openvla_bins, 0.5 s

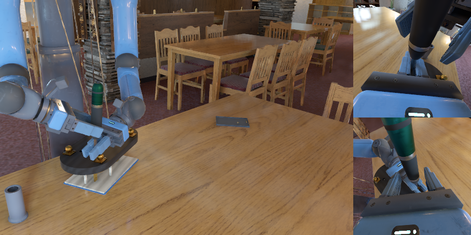R -226 23 870, 74 31 59, 46 41 -79, 62. L -238 97 880, -45 57 -69, -89 -28 35, 14. Base. Camera 573, 3 -92 -38

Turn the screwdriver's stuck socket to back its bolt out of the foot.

128 128 128 128 128 128 167 128 128 128 128 123 127 0 128 128 128
